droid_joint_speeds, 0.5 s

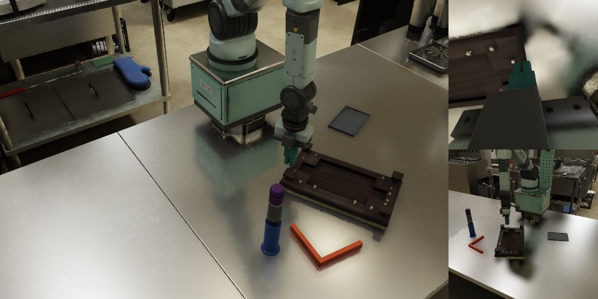R joints 7 43 3 134 -25 4 84, 333 -55 78, 1 0 -100, -89 -45 -1, 3. Camera 972 -709 882, -63 42 -65, 56 83 0

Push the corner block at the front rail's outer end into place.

[-0.04, 0.07, -0.04, -0.02, 0.01, -0.05, 0.00, 0.93]
